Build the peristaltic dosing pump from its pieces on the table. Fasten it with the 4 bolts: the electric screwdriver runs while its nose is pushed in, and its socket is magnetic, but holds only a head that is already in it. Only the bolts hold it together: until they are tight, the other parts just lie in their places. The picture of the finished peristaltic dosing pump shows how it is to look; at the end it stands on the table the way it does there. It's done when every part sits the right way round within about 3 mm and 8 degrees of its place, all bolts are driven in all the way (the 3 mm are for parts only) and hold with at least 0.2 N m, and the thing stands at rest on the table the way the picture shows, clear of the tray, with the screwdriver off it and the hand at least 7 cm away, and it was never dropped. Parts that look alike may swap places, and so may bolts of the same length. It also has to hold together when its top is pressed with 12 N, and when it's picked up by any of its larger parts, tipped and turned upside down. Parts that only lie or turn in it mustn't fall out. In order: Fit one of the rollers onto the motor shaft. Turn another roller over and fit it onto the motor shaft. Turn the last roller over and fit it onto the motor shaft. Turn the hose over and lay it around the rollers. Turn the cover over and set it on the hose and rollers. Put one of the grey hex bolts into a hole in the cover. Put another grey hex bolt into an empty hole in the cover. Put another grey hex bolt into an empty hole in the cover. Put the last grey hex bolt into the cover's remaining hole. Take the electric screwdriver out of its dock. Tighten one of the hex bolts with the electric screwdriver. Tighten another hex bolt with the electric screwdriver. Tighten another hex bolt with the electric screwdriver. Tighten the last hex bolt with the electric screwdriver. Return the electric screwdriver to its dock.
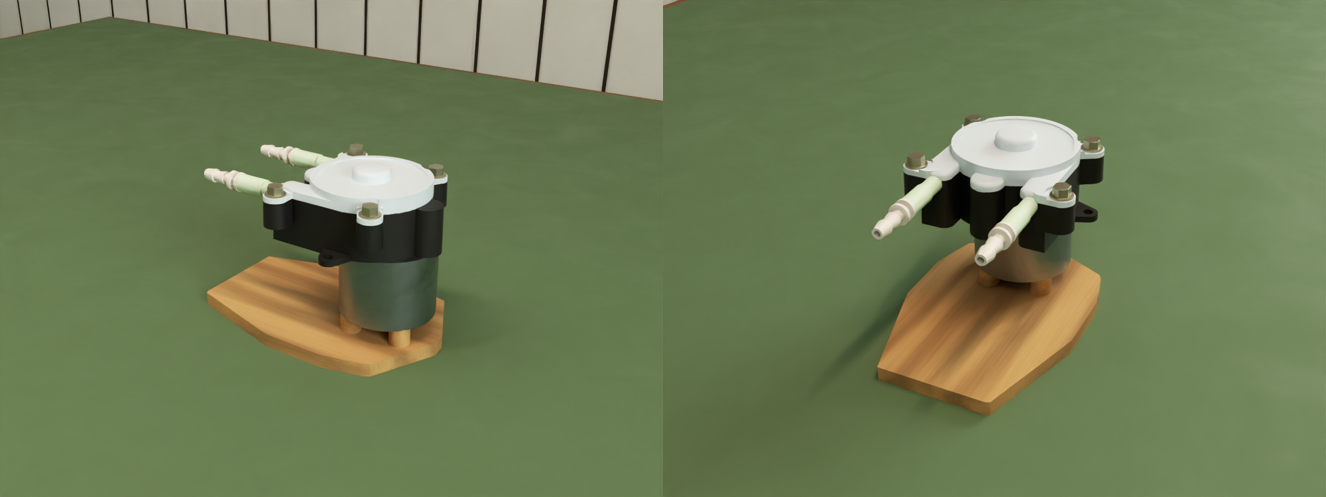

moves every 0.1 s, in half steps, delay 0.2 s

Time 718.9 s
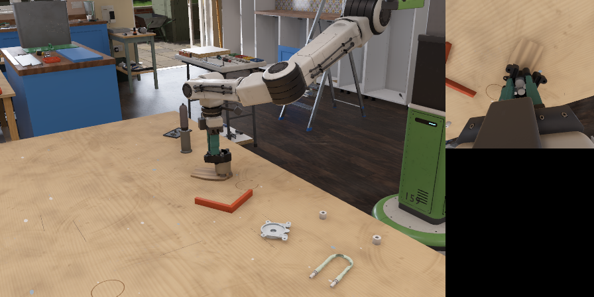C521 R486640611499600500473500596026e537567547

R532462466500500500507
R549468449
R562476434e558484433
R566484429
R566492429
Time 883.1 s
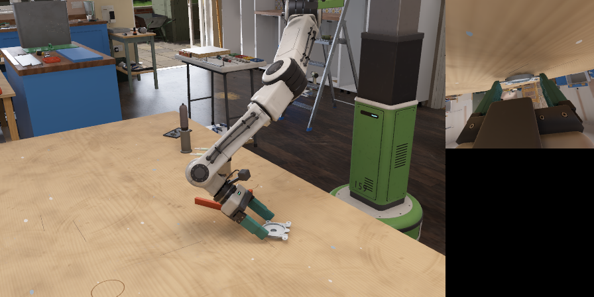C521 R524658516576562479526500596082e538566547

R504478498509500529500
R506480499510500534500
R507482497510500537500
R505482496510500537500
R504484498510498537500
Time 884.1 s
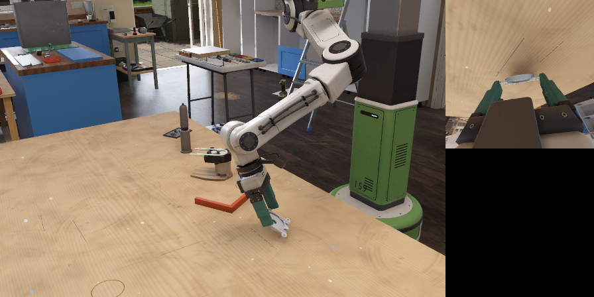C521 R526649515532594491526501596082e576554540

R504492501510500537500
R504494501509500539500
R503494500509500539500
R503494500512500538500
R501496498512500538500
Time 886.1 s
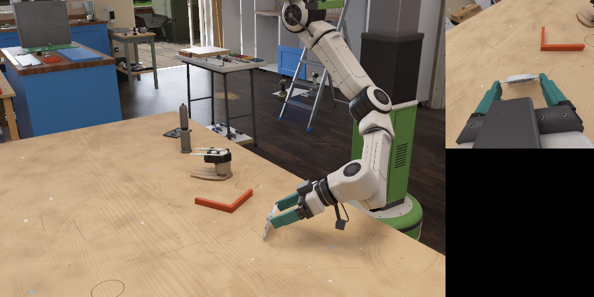C521 R528648514417551522526500597082e604594576

R521514495490500466500e532464486
R520516497490500463500
R518516496491500461500
R517516497491500461500
R514516498491500461500
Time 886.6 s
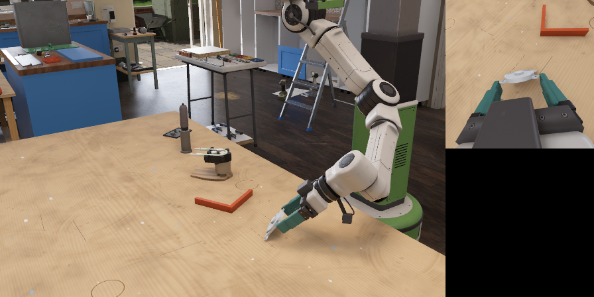C521 R533652513430569518526501597082e610588573

R514514498490500463500
R512514497490502463500
R512516497490502463500
R510516497490500463500e483452456
R510516497490500463500
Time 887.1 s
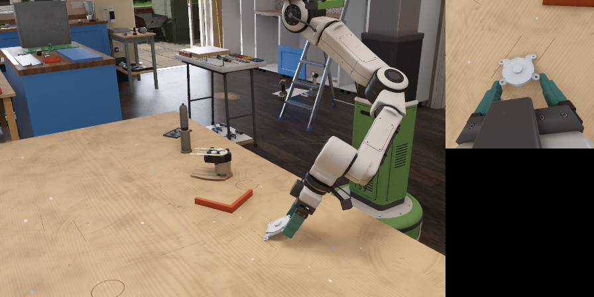C521 R537656512458590511526500597082e612577566

R508516499490500463500
R506516499491500464500
R503514500494500471500
R503510500495500479500
R501504498495500489500
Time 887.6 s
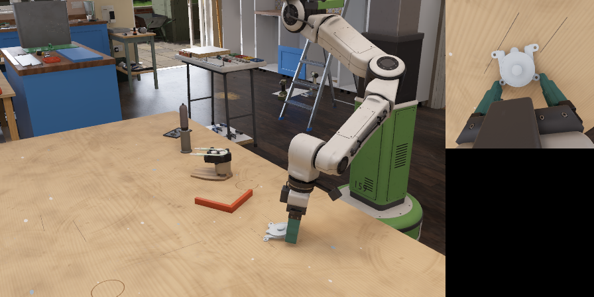C521 R539660511490599502526501597082e605567555

hold
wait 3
R502500501500500500514
hold
hold
hold
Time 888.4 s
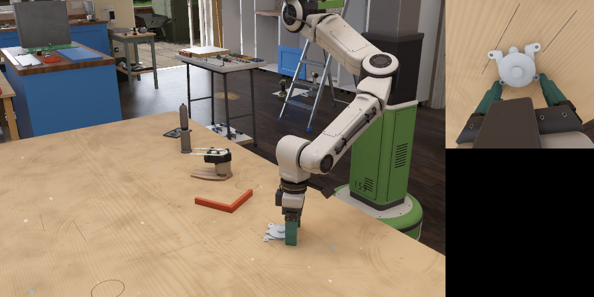C521 R539662511500600499526501597082e601565552

hold
hold
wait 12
R499498502
R494498501
R490500503
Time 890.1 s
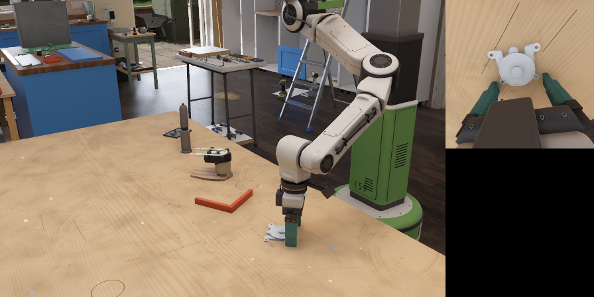C521 R540662511500600499526501597094e601565552

R481500506501502498500
R471498509
R470496508500502500500
R471498506
R477500505
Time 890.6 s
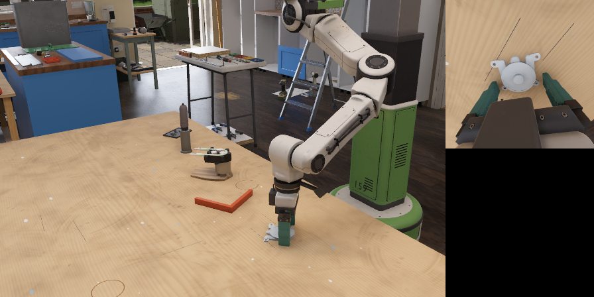C521 R535662513500600500527500596094e598566551

R485500504
R494500501
hold
hold
R500498500500500500460
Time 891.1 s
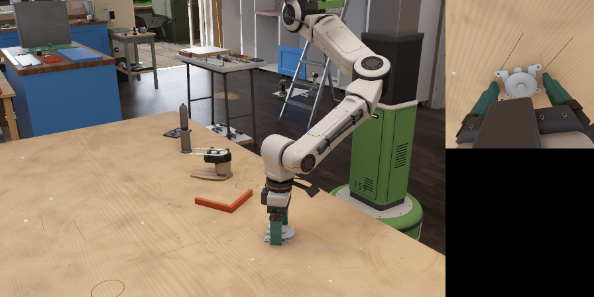C521 R531662513500600500527500596094e595566550

R500498500500500500460
R500500500500500500460
R500500500500500500460
R500500500500500500460
R502498501500500500460
R502500501500500500490
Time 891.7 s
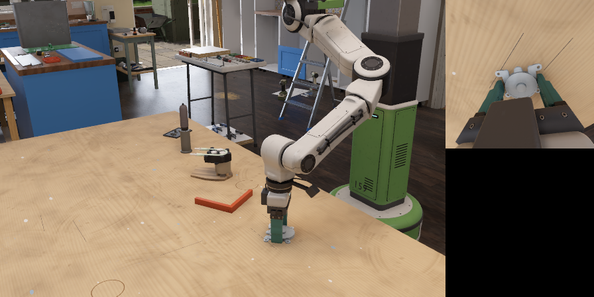C521 R531662513500600500527500596067e595566550

R500500500500500500490
R499500502500500500490
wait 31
R500498500
R499492502
R498482503
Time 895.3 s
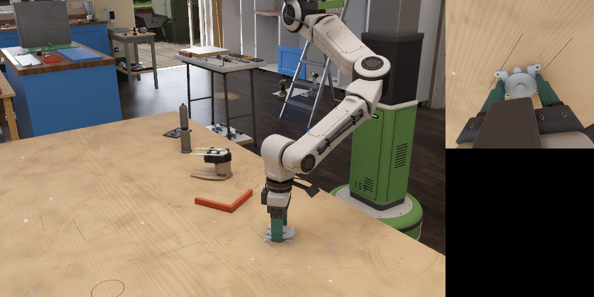C521 R531662514500600500527500596066e595567550

R494462515e510474493
R486442529
R477430550
R470426565
R467434577e506466492
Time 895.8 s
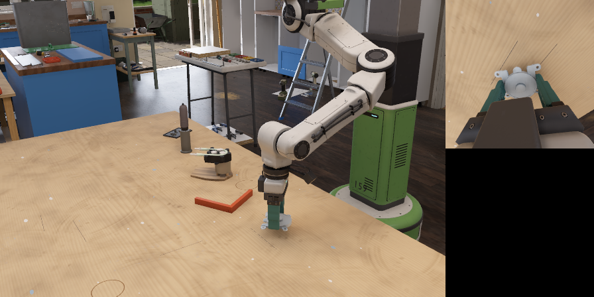C521 R529654517500600499527501596066e597562549

R465446586
R462456591
R462462591e479490488
R461464592
R458468596
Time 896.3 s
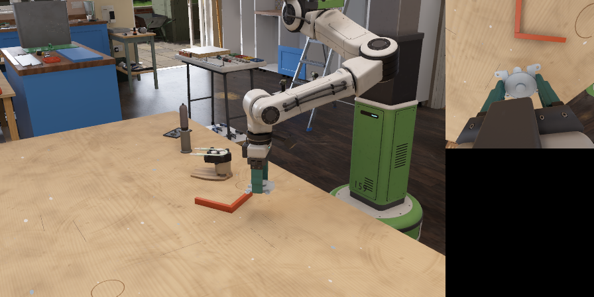C521 R520638537500600499527501596066e598555547

R449474591
R438478583
R430484580e411512483
R427490581
R434494585
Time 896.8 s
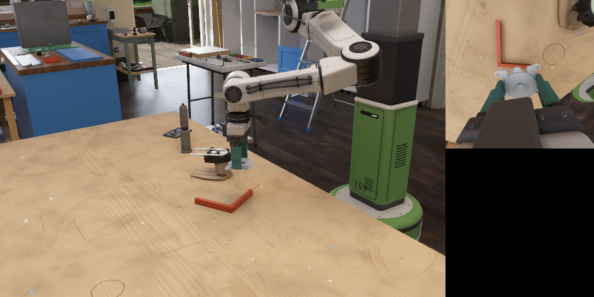C521 R507630561500600499527501596066e586556543

R442496591
R457500597
R471504602e415528513
R483508609499500502500
R494510611
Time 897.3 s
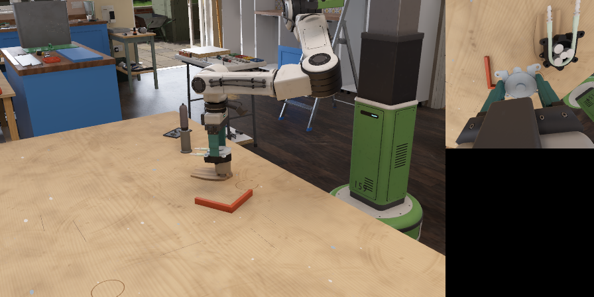C521 R490629587500600499527500596066e561562542

R500516596
R505524575
R505524545
R502518521
R499510504
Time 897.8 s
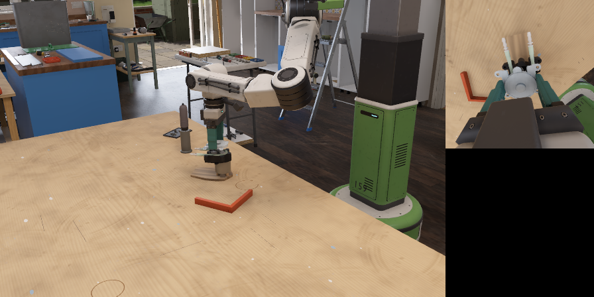C521 R489634611500600499527501596066e543571548

R500504500
hold
hold
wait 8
R500504500
R500506500
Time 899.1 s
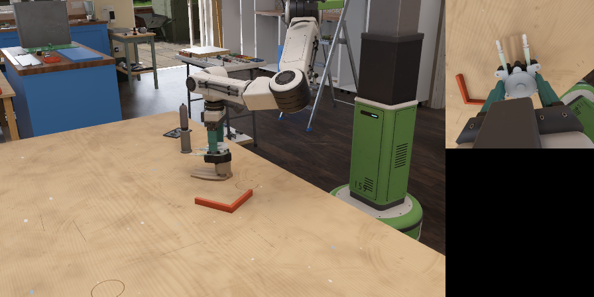C521 R489636613499600499527501596066e542574549

R500508500
R500508500
R500510500
R500508500500498500500
R501504498
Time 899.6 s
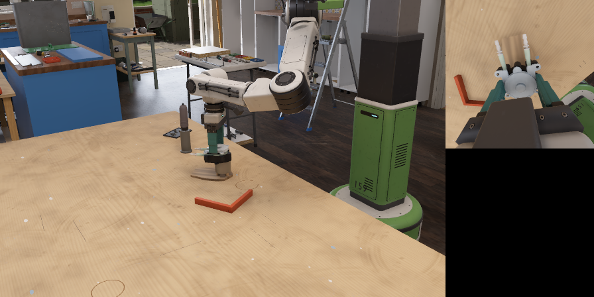C521 R489638613500600499527501596066e542574550

R500502497
R500502500
R502500501
R500500503
R499498502
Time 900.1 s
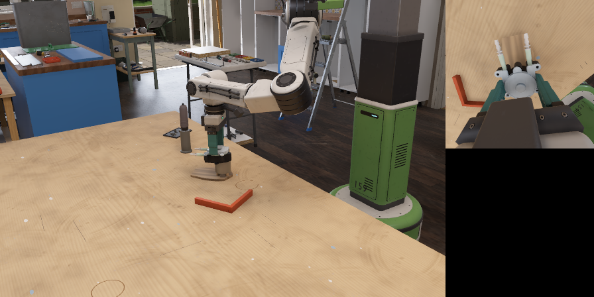C521 R489639612500600499526501596066e542575550

R500500500
R501500498
R502500501
hold
hold
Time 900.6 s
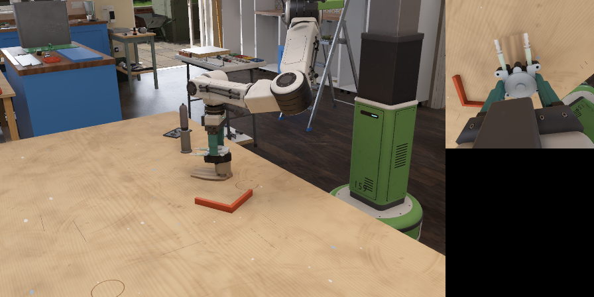C521 R489639612500600499526501596066e543575550

R498500499
hold
R501500498
R502504501
R500508503
hold
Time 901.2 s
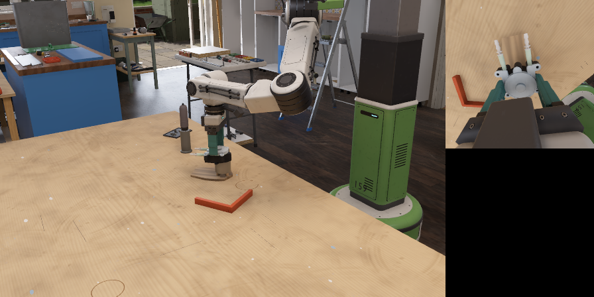C521 R489639612500600499526501596066e543575550

hold
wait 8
R500502500500500500514
R500502500500500500510
hold
hold
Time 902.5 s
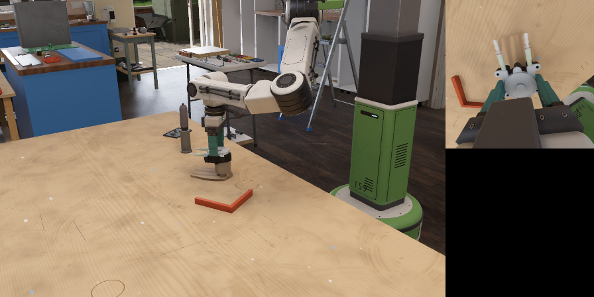C521 R489640612500600499526501596066e543575550

hold
hold
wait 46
R502494501
R502486501
R500470500e492482494
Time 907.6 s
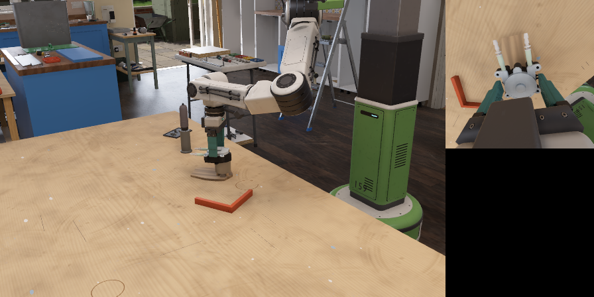C521 R489640612500600499526501596076e543576550

R494446501
R489422502
R484406506
R481400513
R481400523e436438496
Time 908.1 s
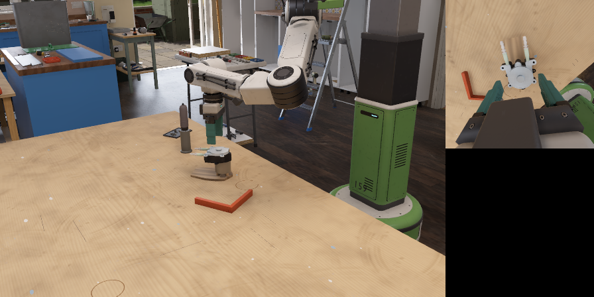C521 R488629613499600499526501596076e540571549

R483414527e434422497
R487438525
R492466519501500498500
R496486509
R499496502
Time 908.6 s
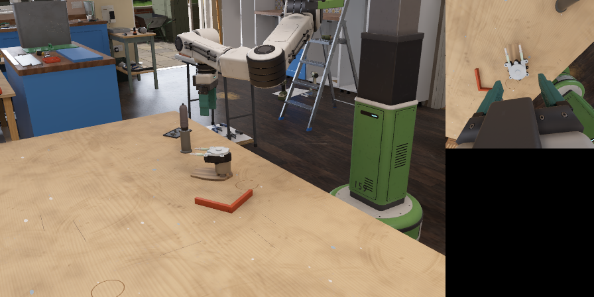C521 R483606618499600499526502596076e526556548

hold
hold
hold
B500498500
B499493500
B497487500
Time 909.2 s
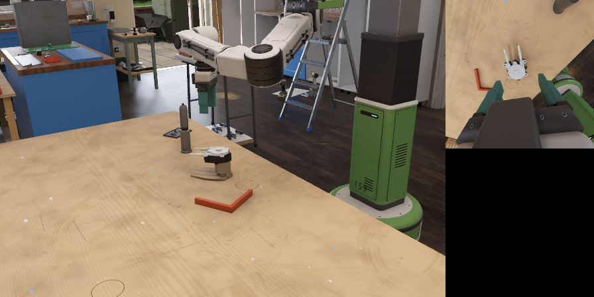C521 R483605619500600499526501596076e524556549

B496480500
B495474500
B493468500
B492461500
B491456500
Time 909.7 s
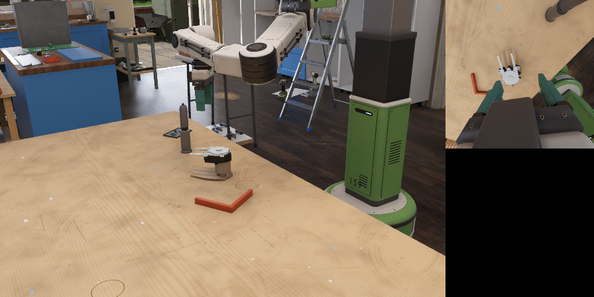C521 R479605630500600499526501596076e521556557

B490452499
B490449499
B489446500
B488444500
B488443500
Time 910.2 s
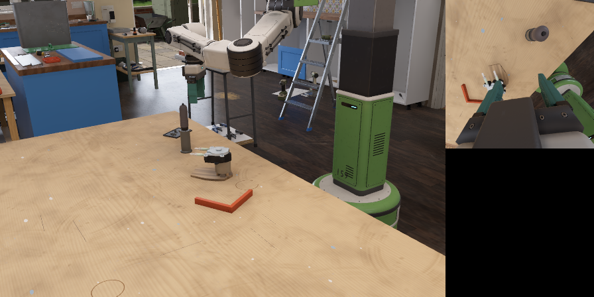C521 R471605655500600499527501596076e513556582

B489443500
B489444499
B489446499
B490449500
B490453500
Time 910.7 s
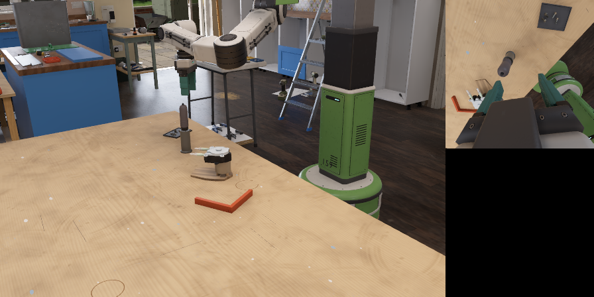C521 R461605686500600499527501596076e503556612

B491457500
B492461500
B493467499
B495474499
B496480500
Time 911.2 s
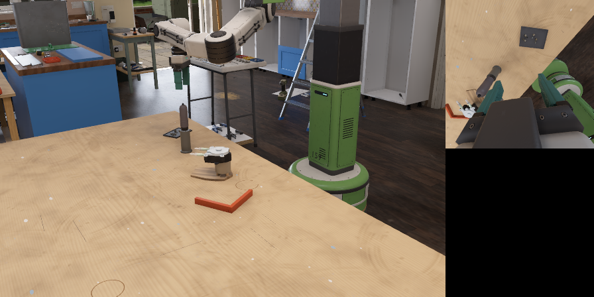C521 R454605710500600499527501596076e495556637

B497487500
B499494500
hold
hold
hold
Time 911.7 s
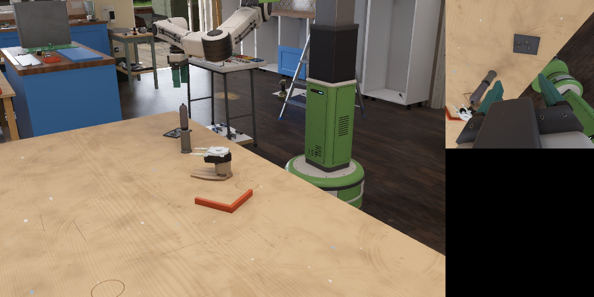C521 R451605717500600499527501596076e492556646

hold
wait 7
R496504505
R491510513
R481526523
R473544530
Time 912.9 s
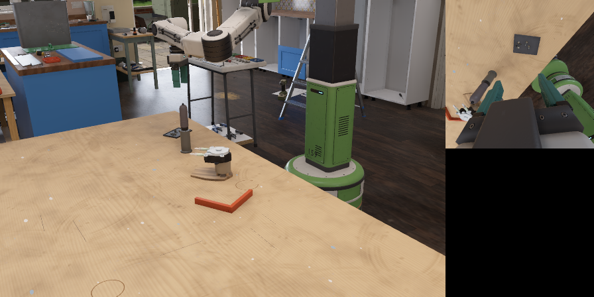C521 R451605717500600499527501596076e492556647

R472564532
R477580528
R485590521e498542520
R491592513502500501500
R494590508
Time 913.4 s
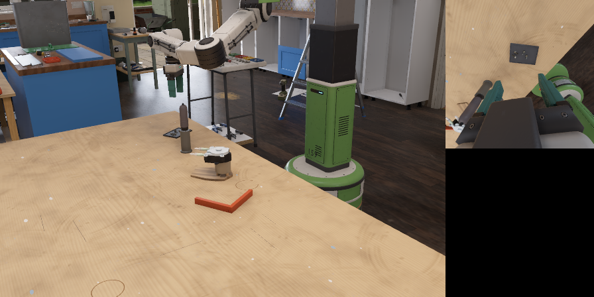C521 R445619724500600499527501596076e486564653

R494586508
R495568506
R498544503
R499522502
R500508500
